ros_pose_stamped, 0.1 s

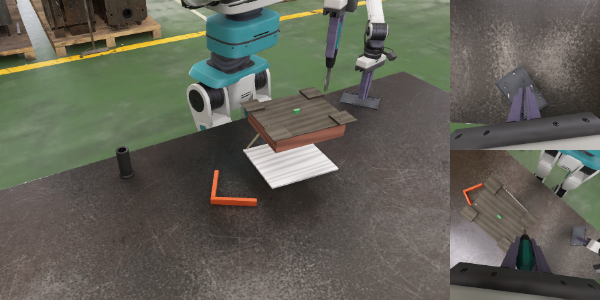R 504 -91 348, 0 0 -100, -27 96 0, 27. L 441 288 39, 0 0 -100, -4 -100 0, 7. Base. Camera 1111 -1067 802, -60 54 -59, 67 74 0
right_pose: {position: {x: 0.5036, y: -0.0912, z: 0.3478}, orientation: {x: -0.139, y: 0.990, z: 0.000, w: 0.002}}
right_gripper: {position: 0.0268}
left_pose: {position: {x: 0.4414, y: 0.2883, z: 0.0387}, orientation: {x: 1.000, y: -0.019, z: 0.000, w: 0.002}}
left_gripper: {position: 0.0073}
base: {forward: 0.0000, left: 0.0000, turn_left: 0.000}

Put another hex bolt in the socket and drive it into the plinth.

right_pose: {position: {x: 0.5089, y: -0.0972, z: 0.3408}, orientation: {x: -0.241, y: 0.970, z: -0.002, w: -0.002}}
right_gripper: {position: 0.0000}
left_pose: {position: {x: 0.4414, y: 0.2879, z: 0.0384}, orientation: {x: 1.000, y: -0.019, z: -0.004, w: -0.001}}
left_gripper: {position: 0.0086}
